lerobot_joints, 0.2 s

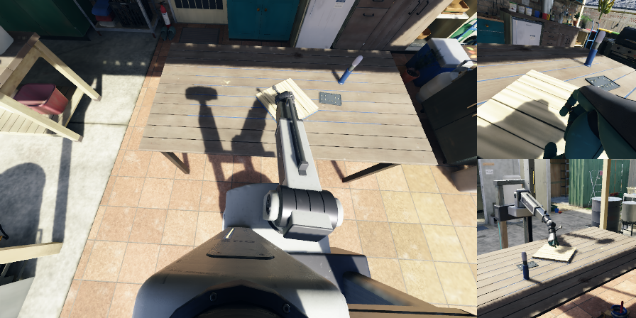R joints 4 70 125 -35 -32 84, 759 -90 47, 37 19 -91, 54 -84 4, 24, tips 16 18 106, 16 78 105, 7 36 86, -9 31 78, -18 32 70. Torso joints 690. Base. Camera 9 174 884, 36 1 -93, 3 -100 0
{"j1.pos": 4.4, "j2.pos": 69.5, "j3.pos": 124.6, "j4.pos": -34.8, "j5.pos": -32.1, "j6.pos": 84.1, "grip.pos": 26, "thumb_x.pos": 16.0, "thumb_y.pos": 17.7, "thumb_z.pos": 106.3, "index_x.pos": 16.4, "index_y.pos": 78.3, "index_z.pos": 105.2, "middle_x.pos": 6.7, "middle_y.pos": 36.0, "middle_z.pos": 86.1, "ring_x.pos": -8.9, "ring_y.pos": 31.3, "ring_z.pos": 78.3, "little_x.pos": -18.0, "little_y.pos": 32.1, "little_z.pos": 70.2, "t1.pos": 690.2, "forward.pos": 0.0, "left.pos": 0.0, "turn_left.pos": 0.0}

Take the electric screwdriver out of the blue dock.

{"j1.pos": 4.6, "j2.pos": 69.5, "j3.pos": 125.6, "j4.pos": -34.5, "j5.pos": -32.0, "j6.pos": 83.8, "grip.pos": 27, "thumb_x.pos": 15.8, "thumb_y.pos": 17.2, "thumb_z.pos": 106.0, "index_x.pos": 16.1, "index_y.pos": 78.7, "index_z.pos": 104.9, "middle_x.pos": 6.7, "middle_y.pos": 36.2, "middle_z.pos": 85.7, "ring_x.pos": -9.1, "ring_y.pos": 31.4, "ring_z.pos": 77.5, "little_x.pos": -18.1, "little_y.pos": 31.8, "little_z.pos": 70.0, "t1.pos": 690.2, "forward.pos": 8.6, "left.pos": -13.9, "turn_left.pos": 0.0}
